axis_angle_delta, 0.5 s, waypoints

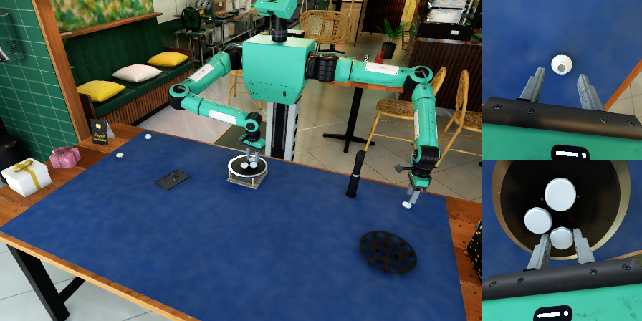R 412 14 91, -7 -2 -100, -18 -98 4, 36. L 363 729 53, 0 0 -100, -98 -18 0, 52. Base. Camera 1598 478 915, -76 -34 -55, -40 91 0

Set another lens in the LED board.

right position: -0.1 0.0 0.4; rotation: 0.11 -0.12 0.99 4.4; gripper: 0.0
left position: 0.0 0.0 0.0
base: 0.0 0.0 0.0
